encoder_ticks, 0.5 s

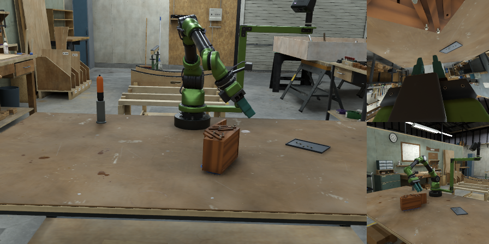R joints 13 35 27 84 5 76 59, 461 182 182, -8 62 -78, -99 -12 0, 26. Camera 1688 -30 473, -97 -1 -26, -1 100 3
2192,2442,2352,3003,2107,2917,2722,26

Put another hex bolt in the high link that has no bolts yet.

1961,2450,2340,2884,1730,3096,2596,26
